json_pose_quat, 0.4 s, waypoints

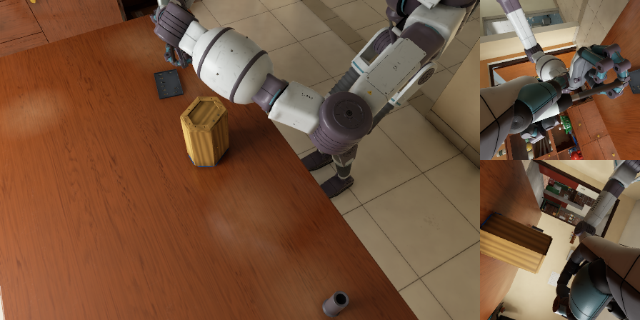R 740 -158 246, 78 61 -14, -60 79 11, 0, tips 24 50 133, 28 65 135, 9 56 79. L 775 -215 376, 53 -74 -42, 83 56 6, 0, tips 83 -119 97, 31 -46 94, 7 -40 77. Base. Camera 962 710 1008, -26 -49 -83, -89 46 1
{"right": {"position": [0.740, -0.158, 0.246], "rotation": [0.607, -0.208, 0.725, 0.248], "gripper": 0.000, "thumb": [0.024, 0.050, 0.133], "index": [0.028, 0.065, 0.135], "middle": [0.009, 0.056, 0.079]}, "left": {"position": [0.775, -0.215, 0.376], "rotation": [0.488, 0.410, 0.735, -0.231], "gripper": 0.000, "thumb": [0.083, -0.119, 0.097], "index": [0.031, -0.046, 0.094], "middle": [0.007, -0.040, 0.077]}, "base": [0.000, 0.000, 0.000]}

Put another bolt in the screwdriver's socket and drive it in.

{"right": {"position": [0.741, -0.159, 0.247], "rotation": [0.595, -0.243, 0.715, 0.276], "thumb": [0.025, 0.054, 0.131], "index": [0.029, 0.062, 0.132]}, "left": {"rotation": [0.487, 0.410, 0.736, -0.231], "thumb": [0.083, -0.118, 0.098], "index": [0.031, -0.047, 0.087], "middle": [0.007, -0.045, 0.070]}}
